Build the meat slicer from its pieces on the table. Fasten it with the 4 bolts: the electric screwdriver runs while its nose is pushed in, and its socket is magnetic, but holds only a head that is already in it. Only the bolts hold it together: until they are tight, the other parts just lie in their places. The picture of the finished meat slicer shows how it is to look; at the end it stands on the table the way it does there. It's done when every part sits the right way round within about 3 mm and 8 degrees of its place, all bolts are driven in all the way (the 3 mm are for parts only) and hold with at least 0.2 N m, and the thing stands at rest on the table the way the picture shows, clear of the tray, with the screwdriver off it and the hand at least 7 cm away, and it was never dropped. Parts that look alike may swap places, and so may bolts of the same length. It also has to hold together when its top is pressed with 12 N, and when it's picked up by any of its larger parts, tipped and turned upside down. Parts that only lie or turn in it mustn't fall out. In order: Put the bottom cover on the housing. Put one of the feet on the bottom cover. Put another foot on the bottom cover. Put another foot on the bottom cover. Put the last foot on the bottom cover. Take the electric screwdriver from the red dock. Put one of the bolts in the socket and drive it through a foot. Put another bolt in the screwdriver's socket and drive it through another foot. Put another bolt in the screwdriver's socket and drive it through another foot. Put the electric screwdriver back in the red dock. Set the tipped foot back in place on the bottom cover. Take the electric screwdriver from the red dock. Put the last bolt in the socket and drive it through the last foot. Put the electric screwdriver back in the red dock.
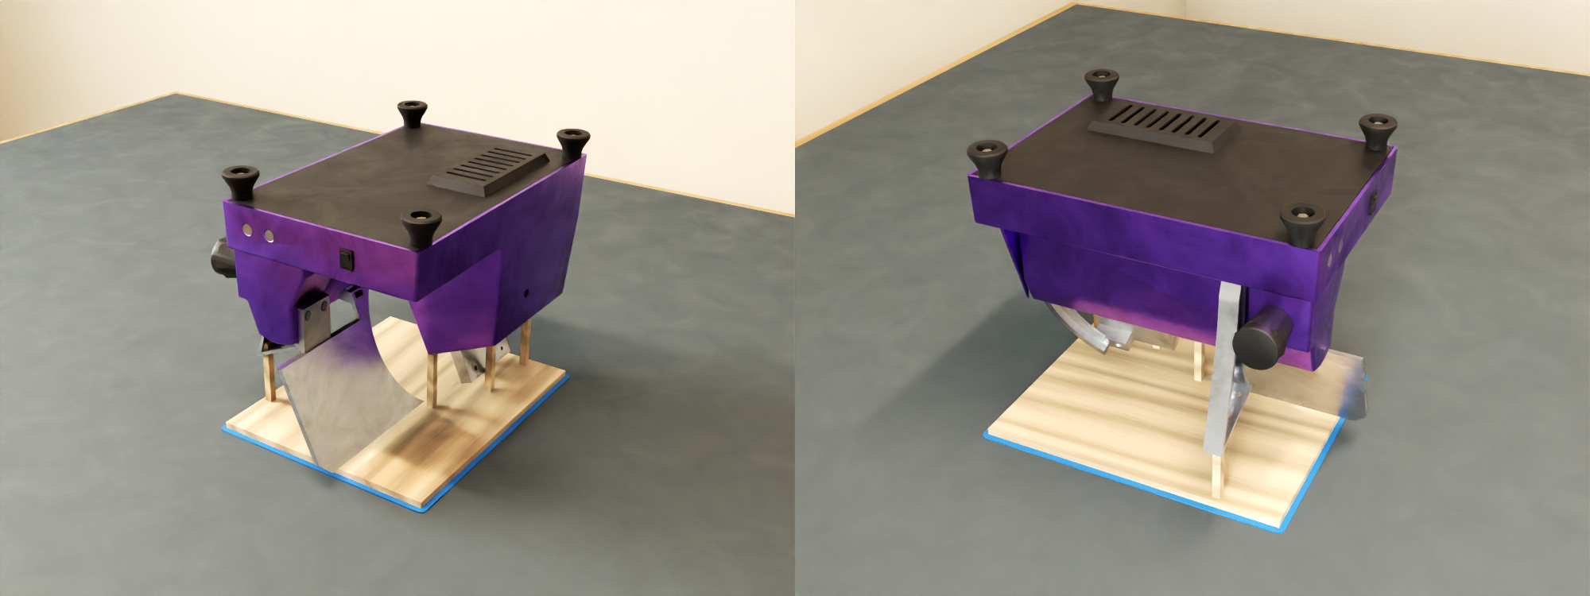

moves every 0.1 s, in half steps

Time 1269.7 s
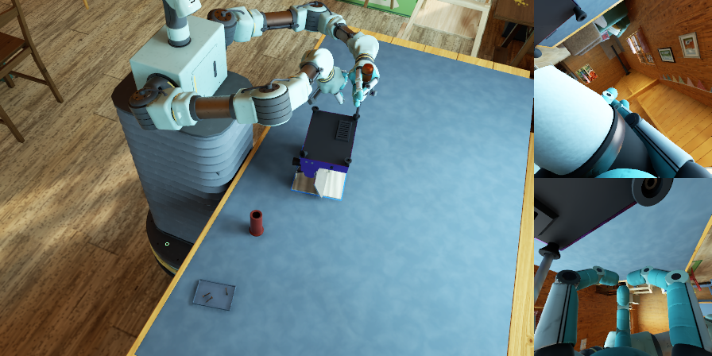C552 R563760546542582539471471591013t500485633i513507633m488508632e503698464 L573731506483502402598499483017t500482642i512488655m486493655e543735622

Lt503476479
L496506496t504478480m499512499
Lt503479482i502510499
L496504496t504480482m498511499
Lt503478481i503509500m498512498
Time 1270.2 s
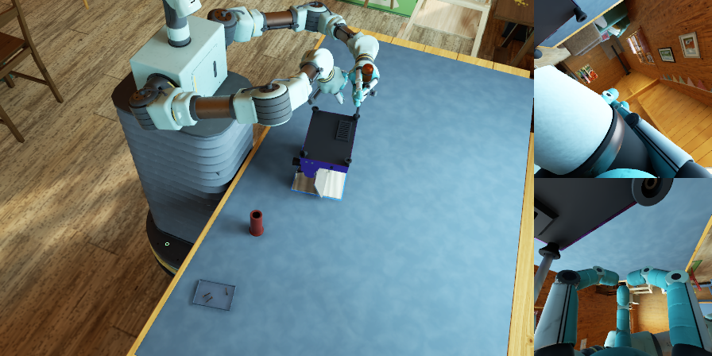C552 R563760546542582539471471591013t500485633i513507633m488508632e503698464 L573731506483502402598498483019t500482642i511489654m482491656e543736622

Lt503476479m498512498
Lt503477480m500513498
Lt503476479m501513498
Lt504478480m502514498
Lt504477480
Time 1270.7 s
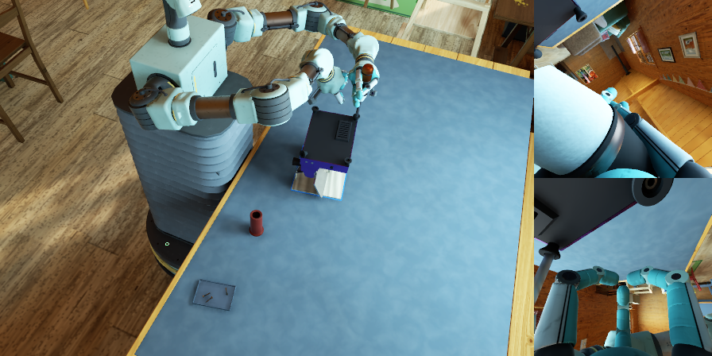C552 R563760546542582539471471591013t500485633i513507633m488508632e503698464 L573731506483502402598498483023t500480640i513488655m482491656e543736622

Lt504478481m504515497
Lt504478480e494570480
Lt503475479
Lt503475478i500511499m505516496
L496502498496500502500t504477479m505516496
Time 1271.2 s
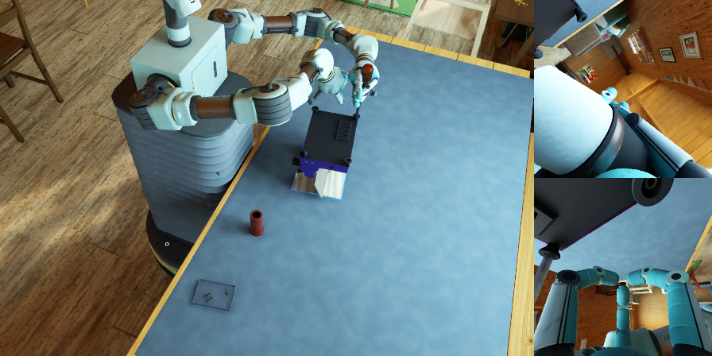C552 R564760546542582539471471591013t500485633i513507633m488508632e503698464 L573731506482502402598498482023t500479640i513487655m483491656e543742620

Lt504477479
Lt504479481
Lt504479481
Lt504479481i498512498
L496502496t504478480
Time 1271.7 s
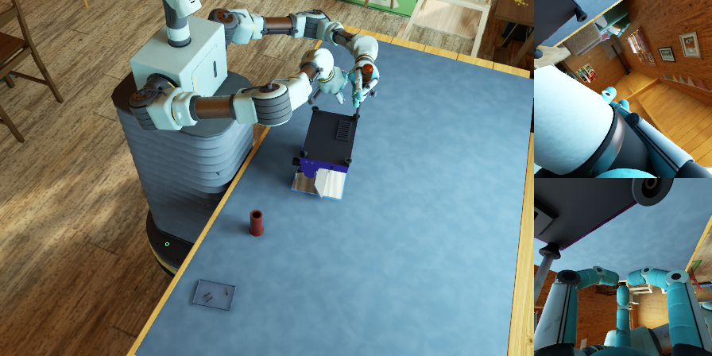C552 R563760546542582539471471591013t500485633i513507633m488508632e503698464 L573731506482502402598498482021t500479640i514487656m486493655e543743620

L496504496t504478480m499513498
Lt504479481
Lt504480482m499512498
Lt504480482
L496504496t504480483
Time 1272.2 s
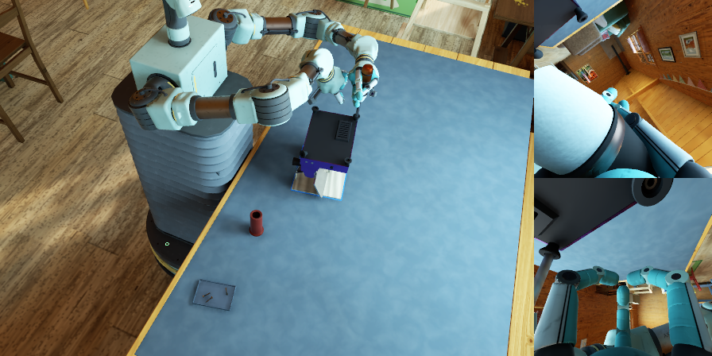C552 R563760546542582539471471591013t500485633i513507633m488508632e503698464 L573732506482502402598498482021t500478639i512488655m485492655e543743620

Lt503480483
Lt503478481i500511499
Lt503475479
Lt503475479m499512498
L496504496t504476479i499512498
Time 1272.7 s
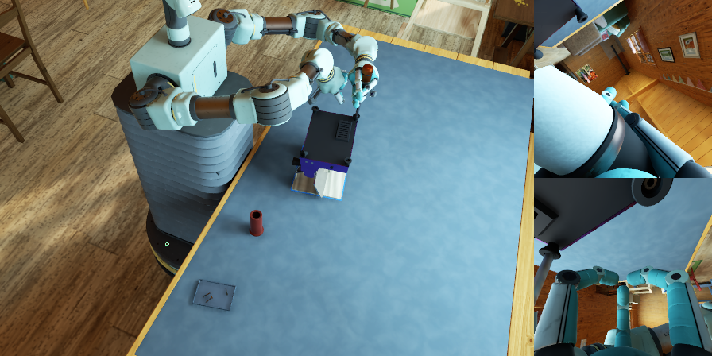C552 R563760546542582539471471591013t500485633i513507633m488508632e503698464 L573732506483502402598499483021t500480641i514487656m485492655e543743621

Lt504478480i500511499
Lt504478481i499512498
L496504496t504479481
Lt504479481
Lt504476479m499513498
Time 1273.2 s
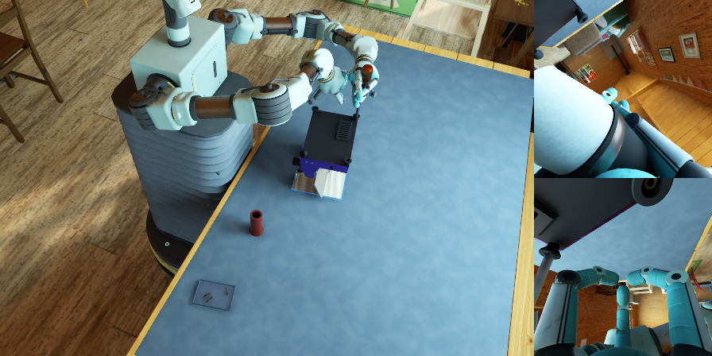C552 R563760546542582539471471591013t500485633i513507633m488508632e503698464 L573732506483502402598498483020t500479639i512488655m485492655e543743620

Lt504478481
L496504496t504479481
Lt504476479
Lt504476479i501511499m499512498
Lt504477479
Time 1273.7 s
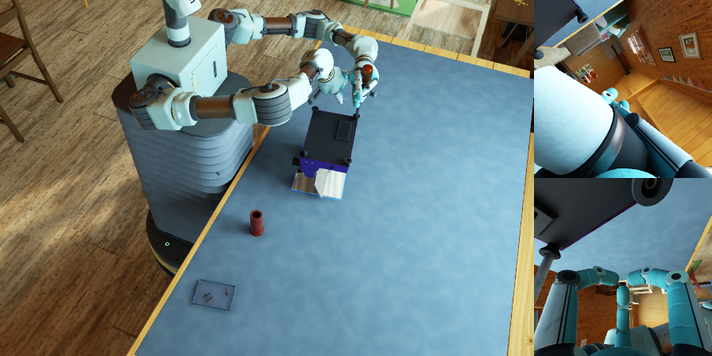C552 R563760546542582539471471591013t500485633i513507633m488508632e503698464 L573732506482502402598498482020t500480640i512488655m485492655e543743620

Lt504477480
Lt504480482i501511499m499513498
L496504496t504478481
Lt504476479
Lt504476478m499513498
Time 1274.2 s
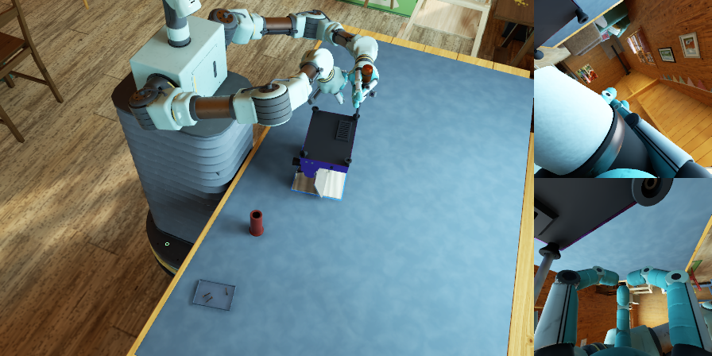C552 R563760546542582539471471591013t500485633i513507633m488508632e503698464 L573732506482502402598498482019t500483643i513487655m485492655e543743620

Lt504475478
Lt504477479
Lt504479481
Lt504479481m500512499
L496504496t504479481
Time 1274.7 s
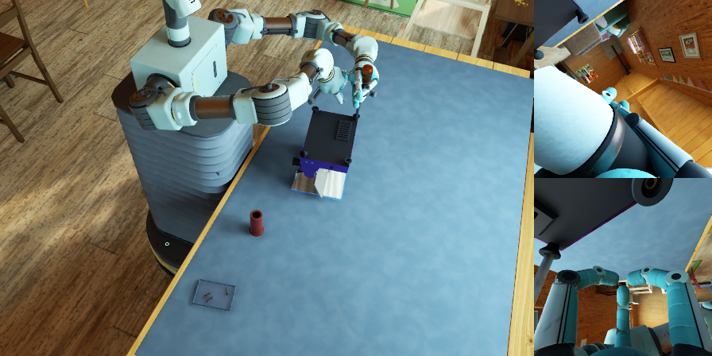C552 R563760546542582539471471591013t500485633i513507633m488508632e503698464 L573732506482502402598498482022t500481641i513487655m483491656e543743620

Lt504476479
Lt504476479i500512498m503514497
Lt504476479m504515497
Lt504475478i500512499
Lt504475478i500512499m503514497
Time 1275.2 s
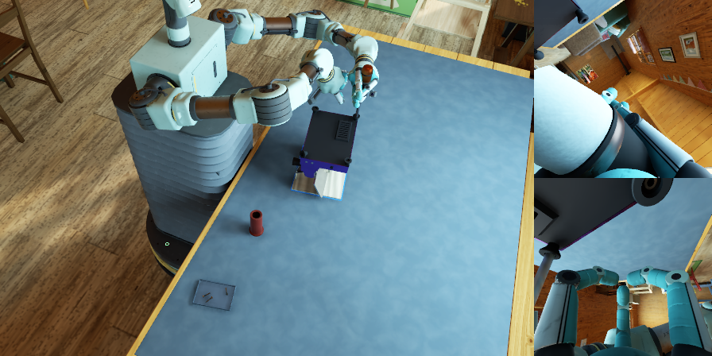C552 R563760546542582539471471591013t500485633i513507633m488508632e503698464 L573732506482502402598498482023t500480641i513487656m482490657e543743620

Lt504475478i500512499e497540484
Lt504476479i499512498m504515497
Lt504477479i500512498
L496504496t504475477i500512498m502514497
Lt504474477i500512499m502514497
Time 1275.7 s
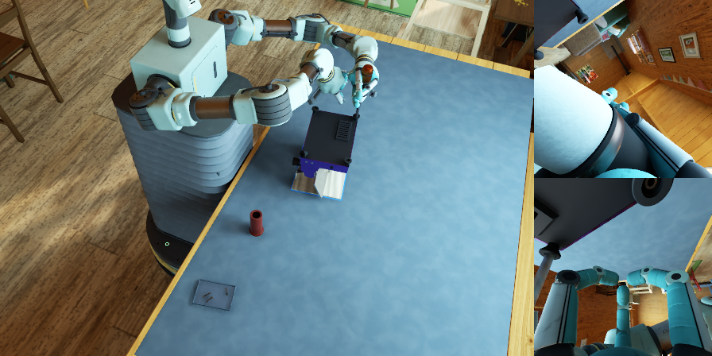C552 R563760546542582539471471591013t500485633i513507633m488508632e503699464 L573732506483502402598498482024t500478639i512488655m481490657e542747619

Lt504476478i500512499m505516496
Lt504478479i500512499m506516496
Lt504478480i500512498
Lt504478480i500512498m504515496
Lt504478480i499512498m506516496
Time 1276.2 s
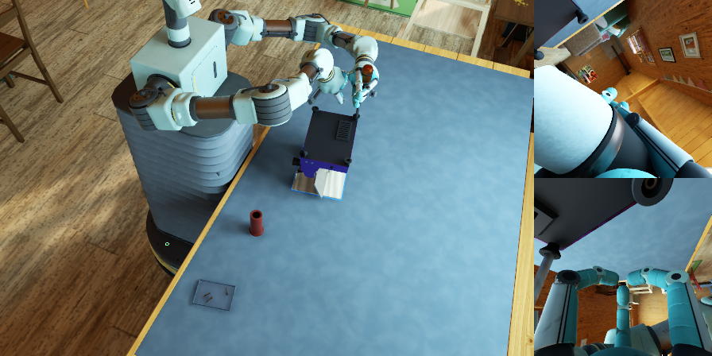C552 R563760546542582539471471591013t500485633i513507633m488508632e503699464 L573732506482502402598498482023t500480640i513488655m482490656e542747619

Lt504477479i499512498m504515496
Lt504477479m506516495
Lt504477480m504515495
Lt504479481i500512499m506516494
Lt504477480i500512499m503515495
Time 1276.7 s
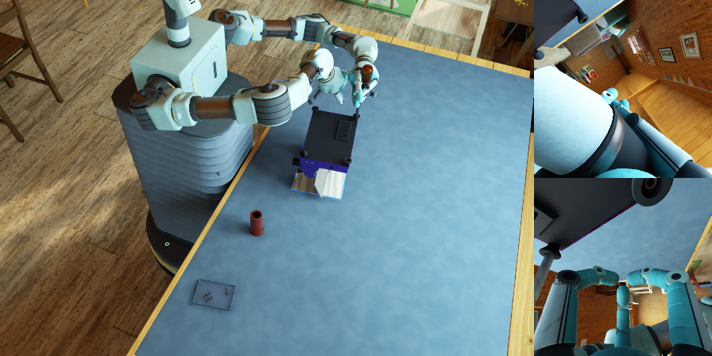C552 R563760546542582539471471591013t500485633i513507633m488508632e503699464 L573732506482502402598498482016t500481641i512488655m489494653e542747619

Lt504475478i501512499m502514494
Lt504475478i500512499m501513495
Lt504475478m499512497
Lt504476478i500512499m495510500
Lt504475477i497515497m494509501
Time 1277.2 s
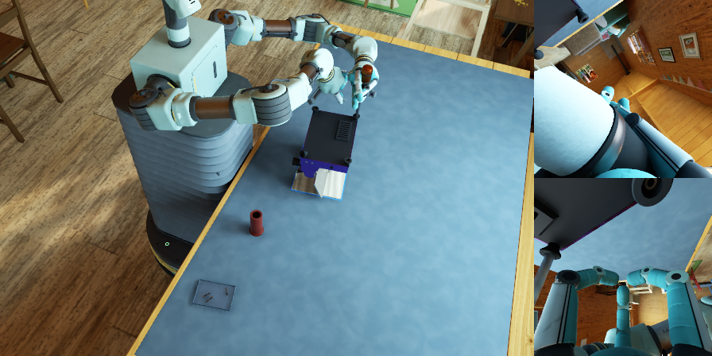C552 R563760546542582539471471591013t500485633i513507633m488508632e503699464 L573732506482502402598499482021t500478639i517484657m491496651e542747619

Lt504476478i495516497m494509501
Lt504478480i494517496
Lt504479480i492518495
Lt504477479i493518495
Lt504476478i498515496m498511499
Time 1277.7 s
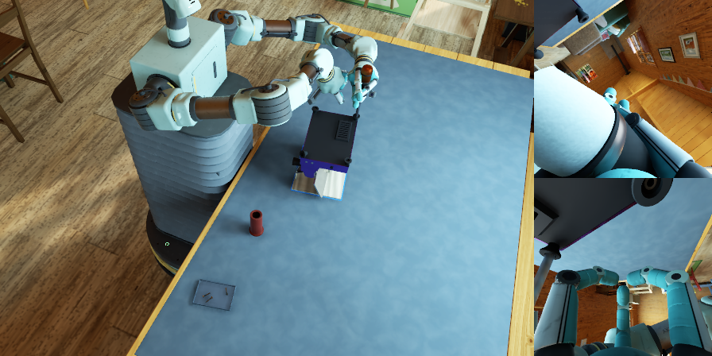C552 R563760546542582539471471591013t500485633i513507633m488508632e503699464 L573732506483501402598499483021t500478639i513486656m487494654e542747619

Lt504478480i493518494
Lt504479481i496516495
Lt504478480i502513497m500512498
Lt504478480i503511498
Lt504477480i504511499m500512499
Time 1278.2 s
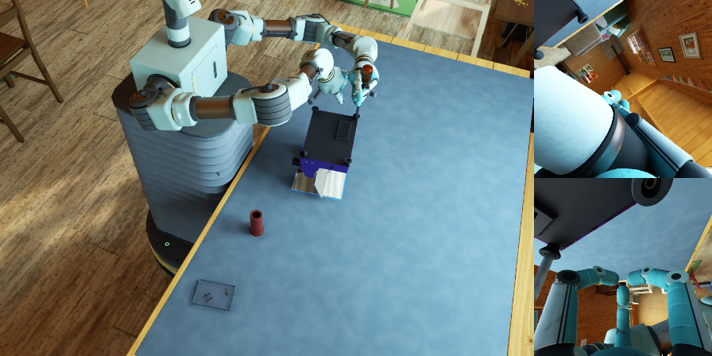C552 R563760546542582539471471591013t500485633i513507633m488508632e503699464 L573732506482502402598498482016t500479640i507492652m486493655e542747619

Lt504478480i504510500
Lt504477479i505509500m498511499
Lt504475478i504509500m498512499
Lt504478480i503509500
Lt504478480i504508500m500514498
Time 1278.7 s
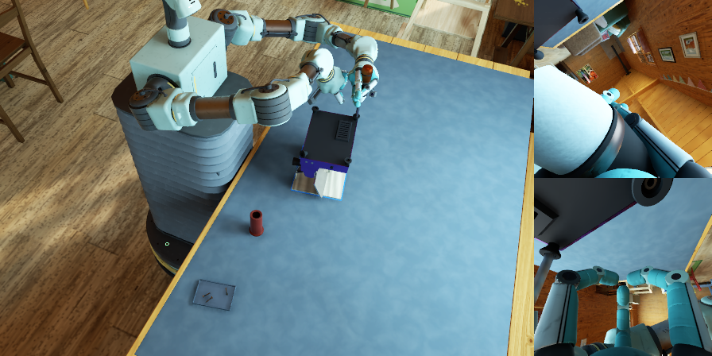C552 R563760546542582539471471591013t500485633i513507633m488508632e503699464 L573732506482502402598498482024t500479640i511490654m478487657e542747619

Lt504478480i502509500m503515497
Lt504478480m503516497
Lt504478480i501509500m504516497
Lt504479481i502509500m505517496
Lt504479482i503508500m505517496
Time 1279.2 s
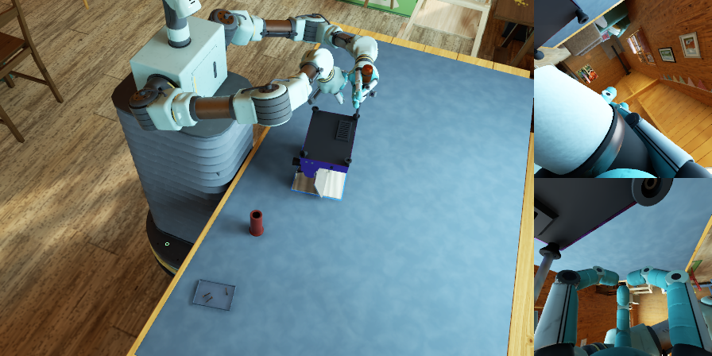C552 R563760546542582539471471591013t500485633i513507633m488508632e503699464 L573732506482502402598498482026t500478639i514488656m480489657e542747619

Lt504479482m506517496
Lt504477480m505517495
Lt504474478i500511499m505517495
Lt504473477i499512499m504516495
Lt504475478m505517494
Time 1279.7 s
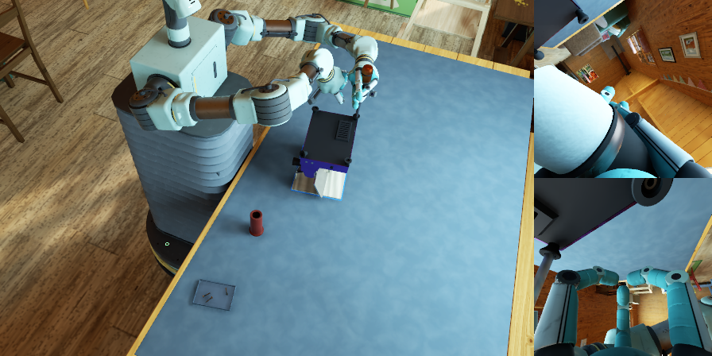C552 R563760546542582539471471591013t500485633i513507633m488508632e503699464 L573732506482502402598498482025t500479639i517485657m484492656e542747619

Lt504478480i497513498
Lt504477480m503514494
Lt504477479i496514497
Lt504476479m498512497
Lt504475478m495510500
Lt504476479m494509501
Lt504475478i501512499m494509501
Lt504475478
Lt504474477i501512499
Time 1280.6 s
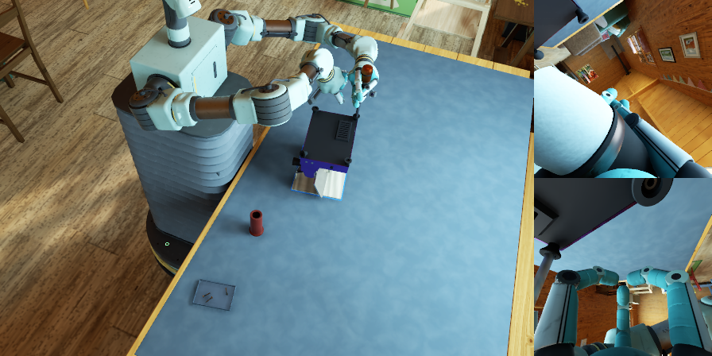C552 R563760546542582539471471591013t500485633i513507633m488508632e503699464 L573732506482502402598498482017t500482642i512487655m487494654e542747619

Lt504474477i501512499m498511499
Lt504475477m498511499
Lt504476478i501513498
Lt504476478
Lt504476478m500512498
Lt504475477i501513499
Lt504475477i502512499
Lt504475476i501513499
Lt504476477i502513499
Lt504477478
Lt504478479m501512499
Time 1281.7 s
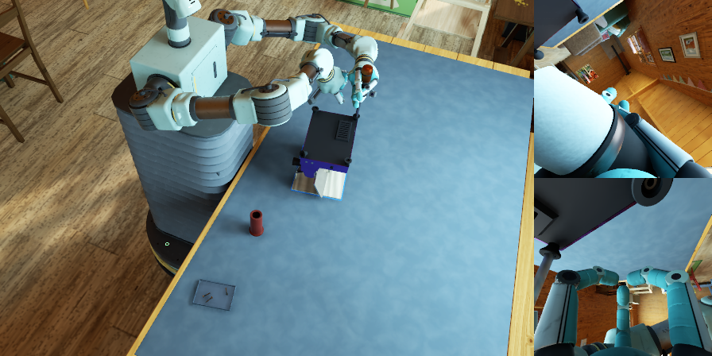C552 R563760546542582539471471591013t500485633i513507633m488508632e503699464 L573732506482502402598498482023t500476637i513487656m485493655e542747619

Lt504478479
Lt504478479m500512499
Lt504477479
Lt504478480m504515497
Lt504478479i500514498m504515497
Lt504476478
Lt504477479
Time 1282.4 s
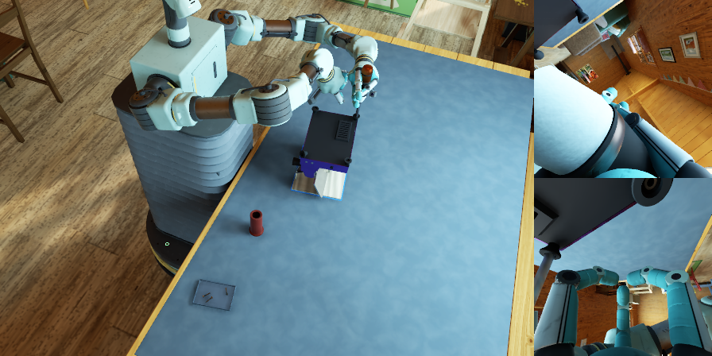C552 R563760546542582539471471591013t500485633i513507633m488508632e503699464 L573732506482502402598498482024t500478639i513488655m482490656e542747619

Lt504479480m504515497
Lt504479481
Lt504479481
Lt504479481m505516496
Lt504478480i502512499
Lt504477480
Lt504478480
Lt504477480
Lt504476478m501514497
Lt504476479
Lt504475478
Lt504477479i500513498
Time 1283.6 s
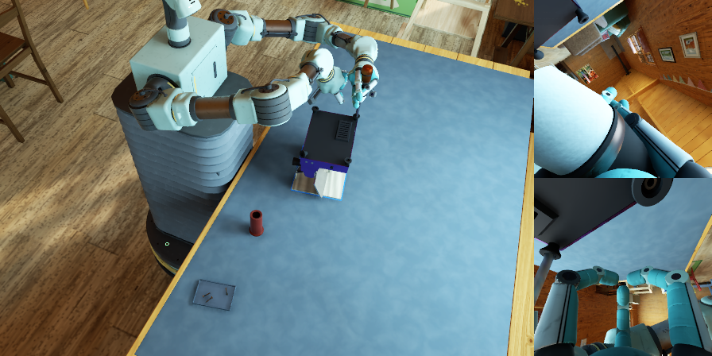C552 R563760546542582539471471591013t500485633i513507633m488508632e503699464 L573732506482502402598498482019t500481641i513488656m487493655e542747619

Lt504475478
Lt504475478
Lt504477479
Lt504478480
Lt504478480
Lt504478480
Lt504477479m499514498
Lt504477479
Lt504477479i502511499m499513498
Lt504478480m500514498
Lt504478480
Lt504478480
Lt504478480m501514498
Lt504478480m501515498
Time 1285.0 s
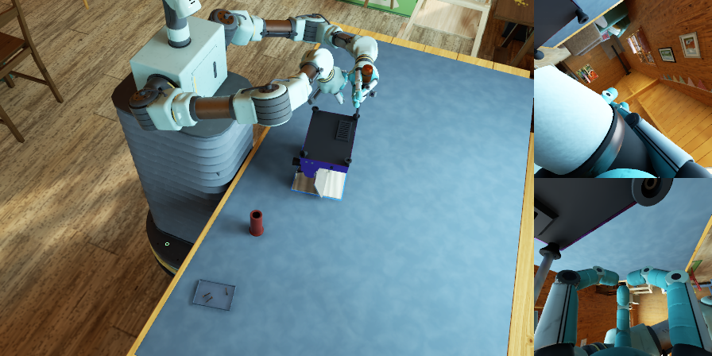C552 R563760546542582539471471591013t500485633i513507633m488508632e503699464 L573732506482502402598498482024t500479639i512488655m481489657e542747619

Lt504478480i502511500
Lt504478480
Lt504479481
Lt504479481m502516497
Lt504479481i497514498m503516497
Lt504479481m503516496
Lt504480482i496515497
Lt504480482m504516496
Lt504480482i497514497m504515496
Lt504481483
Lt504481483m503515496
Lt504481483i500512499m503514496
Lt504481484
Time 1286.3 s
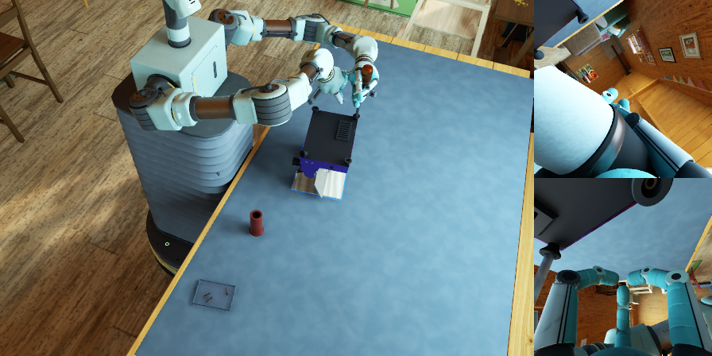C552 R563760546542582539471471591013t500485633i513507633m488508632e503699464 L573732506482502402598498482018t500478639i512488655m489495653e542747619

Lt504482484i501511499
Lt504480483
R496496500 Lt504478481i500512498m500512498
R492492505 Lt504480483m499512498
R485484509500498500500 L496502498t504479482m499512499
R472476504496494498500 L496496500t504480483m499512498
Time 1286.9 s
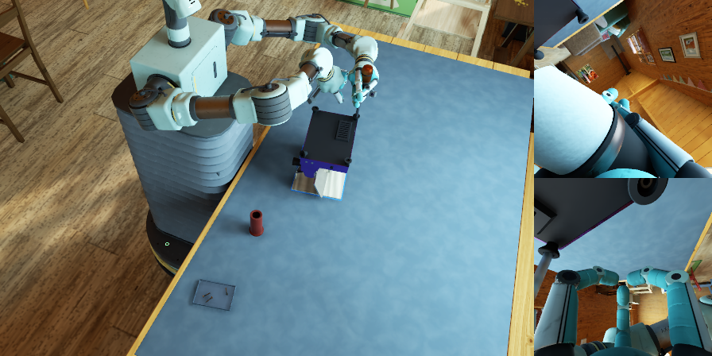C552 R563760547542582539471471591013t500485633i513507633m488508632e503698464 L573732506482502402598498482017t500480640i511488655m488495654e542747619

R461470493492488497500t500501500i499500500m500499500 L496490500t504479482m499511499
R449468468485478493500 L496480502t504479482m498511499
R439472441481470492500 L496470502t504478481m498511499
R430476414475462490500e457458425 L496454500t504478481m500512498
R425482396473458490500 L494438499t504479482m499512498
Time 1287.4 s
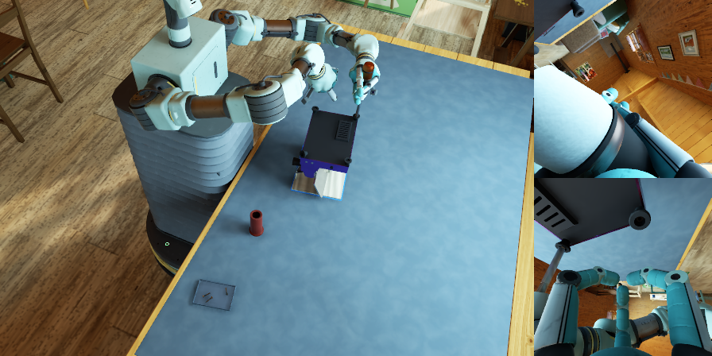C552 R553754540540584537456482588012t500486632i512507632m487507632e498690456 L574728507482500402598499482022t500479640i512488655m482491656e543746619

R422486388473454490500 L494436499t504480482m500512498
R424490386473454490500 L496438500t504480482i502511499m502513498
R428494388473454490500e438476413 L496450500t504480482m503513497
R430496390473454492500 L498464500t504481484m504514497
R432498390473454492500t500502499i497498498m503499499 L496476500t504482485m504514497
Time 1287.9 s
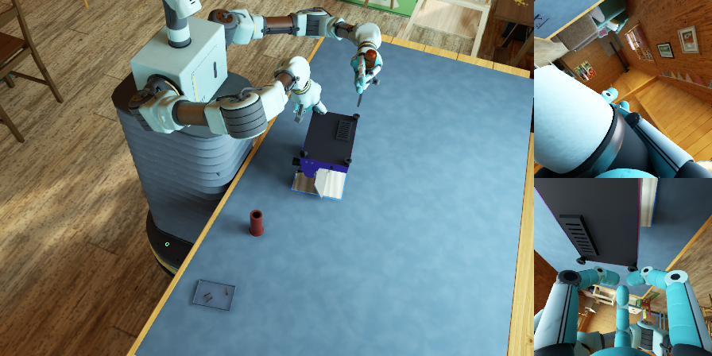C552 R540753519536587533432500573012t500486632i512507632m487507632e485684438 L573719507482499402598499482023t500477638i512488655m483492656e544740619

R432500386475454494500t500503498i496497497m504498498 Lt504481484
R431502384475452494500 Lt504478482
R429502384475452494500t500499501i501501501m499501501 Lt504477481m502513497
R428510388475452494500t500499502i502501503m498501502e415502427 Lt504477481
R428516392477450494500 Lt504478481m503513497
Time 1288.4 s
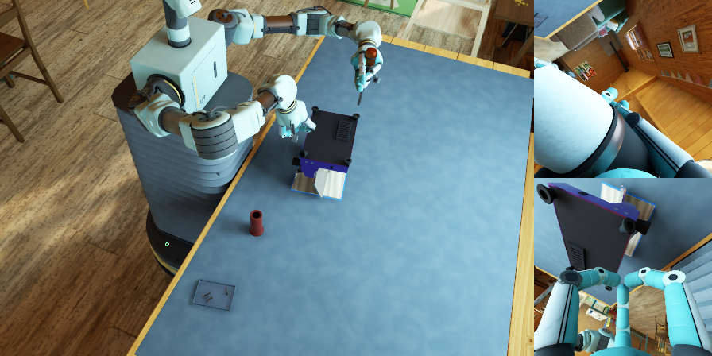C552 R525754493530591528411516543008t500487632i510506632m490506632e469683421 L573717507482499402598499482020t500479640i512488655m485493655e544739619

R430528394477450494500 Lt504480483i501511500
R432538394478450496500t500501500i499500500m501500500 Lt504480483
R434546393478450496500i500500499 Lt504479482i501511499
R432552394478450496500e421530449 Lt504479482i501511499
R433554396480448496500 Lt504478481
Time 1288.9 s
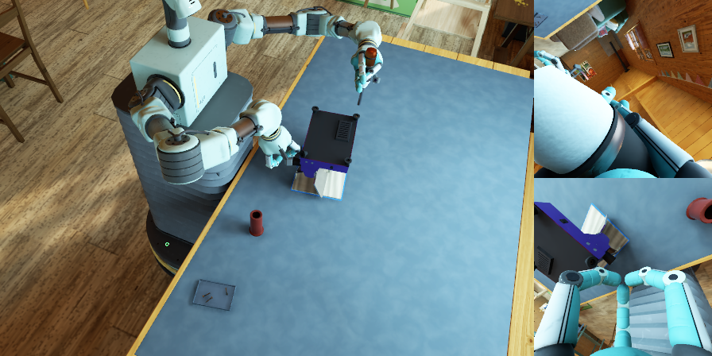C552 R513761473525594524403523510008t500488633i510506632m490506632e451688408 L573717507482499402598499482021t500481641i515487656m485493655e544740619

R433552398480448498500 Lt504478481i499512499m501512498
R435552397480448498500i500500501 Lt504479482i498513498
R437550397480448498500e418550461 Lt504480483i496514498
R437550397482448498500e414564463 Lt504479482
R433550398482448500500i499500500e413572466 Lt504478481m502512497
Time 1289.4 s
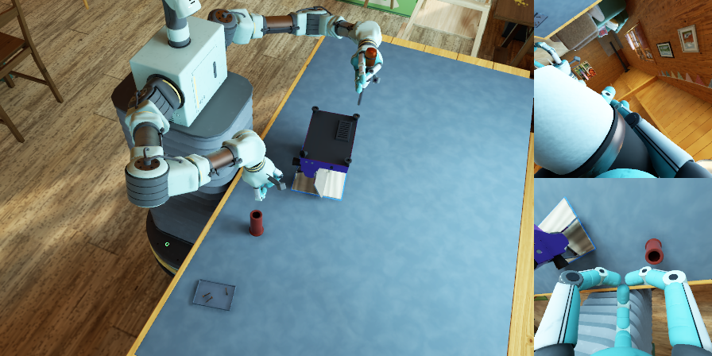C552 R500772452519596519407524472008t500488633i511506633m490506632e433697399 L573717507482499402598499482022t500482642i515486656m484492656e544740619

R431552398482448500500t500501500i499499500e411574472 Lt504477480
R431548398482448502500e412570480 Lt504478481i495515497
R431550396482446502500m500499500 Lt504480483i494515497m501511498
R433550398484446501500i499500499e419560493 Lt504480483m501512498
R435550397484446503500i499500500m501499501 Lt504479482
